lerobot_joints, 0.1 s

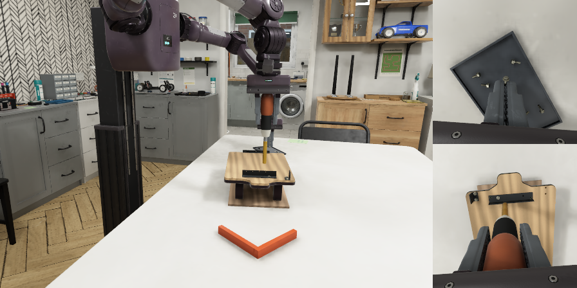R joints 113 40 -129 91 -66 17 37, 532 -262 250, 0 0 -100, -98 -19 0, 34. L joints 79 48 -119 82 -48 -2 -144, 488 295 40, 5 -6 -100, -100 -1 -5, 2. Torso joints 811. Base. Camera 633 -1108 395, -27 93 -25, 96 28 1
{"right_j1.pos": 113.4, "right_j2.pos": 40.2, "right_j3.pos": -128.9, "right_j4.pos": 90.8, "right_j5.pos": -66.1, "right_j6.pos": 17.1, "right_j7.pos": 37.1, "right_grip.pos": 31, "left_j1.pos": 78.9, "left_j2.pos": 47.6, "left_j3.pos": -118.9, "left_j4.pos": 82.1, "left_j5.pos": -47.8, "left_j6.pos": -1.8, "left_j7.pos": -144.2, "left_grip.pos": 2, "t1.pos": 811.1, "forward.pos": 0.0, "left.pos": 0.0, "turn_left.pos": 0.0}

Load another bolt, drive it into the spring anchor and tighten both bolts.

{"right_j1.pos": 113.5, "right_j2.pos": 40.2, "right_j3.pos": -128.9, "right_j4.pos": 90.9, "right_j5.pos": -66.1, "right_j6.pos": 17.1, "right_j7.pos": 37.1, "right_grip.pos": 0, "left_j1.pos": 79.0, "left_j2.pos": 53.4, "left_j3.pos": -116.6, "left_j4.pos": 89.3, "left_j5.pos": -43.7, "left_j6.pos": -4.1, "left_j7.pos": -141.1, "left_grip.pos": 0, "t1.pos": 811.1, "forward.pos": 0.0, "left.pos": -0.1, "turn_left.pos": 0.0}
